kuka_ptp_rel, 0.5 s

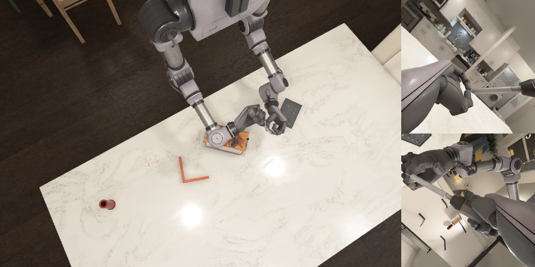R joints -5 -7 82 -82 90 -31, 395 20 361, 60 70 38, -73 68 -10, 0, tips 63 97 79, 21 36 79, 5 30 64, -10 29 62, -28 42 72. L joints -16 -3 88 126 -30 -49, 432 46 202, 51 -86 -5, -86 -50 -12, 0, tips 16 -41 107, 21 -52 109, 5 -44 68, -12 -41 60, -27 -38 55. Torso joints 630. Base. Camera 572 -395 1358, -25 14 -96, 51 86 0

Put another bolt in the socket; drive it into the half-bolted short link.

R: PTP_REL {A1 -0.05, A2 0.06, A3 0.10, A4 -0.06, A5 -0.03, A6 0.05}
L: PTP_REL {A1 -0.26, A2 -0.30, A3 1.33, A4 -3.60, A5 0.23, A6 3.33}
